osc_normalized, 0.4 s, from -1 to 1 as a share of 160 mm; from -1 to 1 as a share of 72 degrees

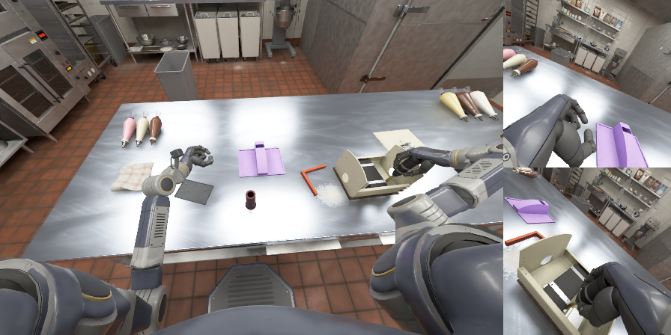R 438 -614 148, 3 11 -99, 94 34 7, 25, tips 15 29 123, 23 67 125, 6 71 124, -10 43 56, -21 42 51. L 552 119 163, 37 -79 -49, -91 -42 0, 3, tips 18 -34 106, 18 -60 108, 6 -44 74, -10 -41 65, -21 -39 60. Base. Camera 106 -7 673, 59 -4 -80, -7 -100 0

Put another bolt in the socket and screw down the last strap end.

[-0.002, -0.014, -0.005, 0.000, 0.000, 0.000, 0.78, 0.000, 0.000, 0.000, 0.000, 0.000, 0.000, 0.000, 0.000, 0.000, 0.000, 0.000, 0.000, 0.000, 0.000, 0.000, 0.001, -0.002, -0.001, 0.000, 0.000, 0.000, 0.94, 0.000, 0.000, 0.000, 0.000, 0.000, 0.000, 0.000, 0.000, 0.000, 0.000, 0.000, 0.000, 0.000, 0.000, 0.000, 0.000, 0.000, 0.000]
